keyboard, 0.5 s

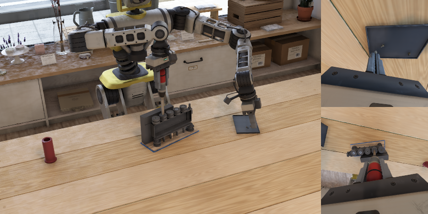R -23 726 1529, 0 100 1, -71 0 -70, 31. L 351 960 1598, 23 97 -9, 29 2 96, 2. Base. Camera 1752, -2 47 88, 100 4 0

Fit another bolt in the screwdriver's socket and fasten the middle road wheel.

R> f7 x10 L> a67 r50 w37 k3 q11 j31 x2
